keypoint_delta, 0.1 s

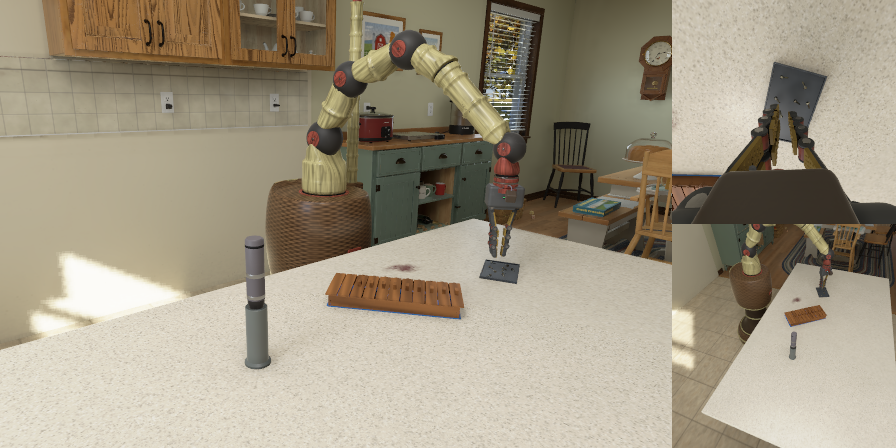R 458 406 1236, 0 100 -1, 99 0 -11, 13. Base. Camera 474, 0 27 96, 100 -2 0

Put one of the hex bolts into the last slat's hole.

R502505503500501498501501504
